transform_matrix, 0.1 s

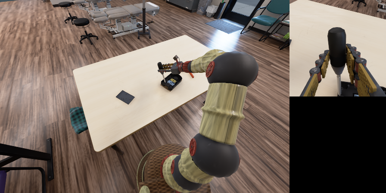R 735 -53 212, 63 57 -53, 71 -69 11, 36. Base. Camera 51 180 793, 58 -8 -81, -13 -99 0
matrix: 0.304 0.712 0.633 0.735 0.442 -0.694 0.568 -0.053 0.844 0.107 -0.526 0.212; gripper: 0.036
base: 0.000 0.000 0.000

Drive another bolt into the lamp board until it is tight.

matrix: 0.261 0.684 0.681 0.743 0.349 -0.725 0.594 -0.105 0.900 0.083 -0.428 0.216; gripper: 0.000
